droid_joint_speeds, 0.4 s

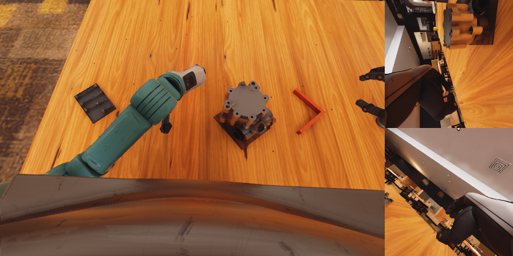R joints -34 35 38 121 121 -30 -72, 394 -396 231, 72 27 -64, 60 23 77, 48, tips 15 16 124, 21 78 125, 4 79 125. L joints 20 12 -45 121 -11 -67 -30, 479 41 165, 72 29 -63, -42 90 -6, 4, tips 18 -33 106, 18 -61 108, 6 -44 73. Torso joints 322. Base. Head 3 66. Camera 122 3 594, 40 2 -92, 4 -100 0

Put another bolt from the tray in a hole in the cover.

[0.00, 0.00, 0.00, 0.00, 0.00, 0.00, 0.00, 0.50, 0.000, 0.000, 0.000, 0.000, 0.000, 0.000, 0.000, 0.000, 0.000, -0.07, 0.02, 0.32, 0.07, 0.03, -0.37, 0.32, 0.95, 0.000, 0.000, 0.000, 0.000, 0.000, 0.000, 0.000, 0.001, 0.002, 0.001, 0.000, 0.000, 0.000, 0.00, 0.00]
